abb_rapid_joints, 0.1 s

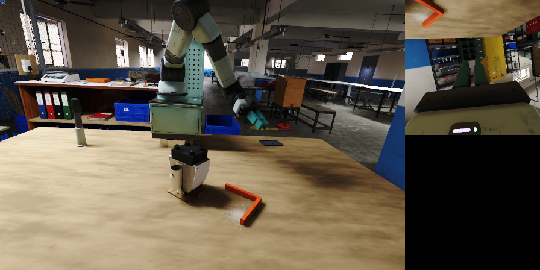R joints -15 52 46 133 31 -73 -36, 368 345 222, 77 44 -45, -50 87 0, 14. Camera 1076 125 413, -95 1 -32, 0 100 4
MoveAbsJ [-15.1,51.8,46.2,133.5,30.7,-73.1,-35.9], vmax, fine, tool0;
g_MoveTo 14.3;

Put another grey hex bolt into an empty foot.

MoveAbsJ [-23.6,53.8,50.1,126.4,48.7,-74.2,-39.3], vmax, fine, tool0;
g_MoveTo 13.7;
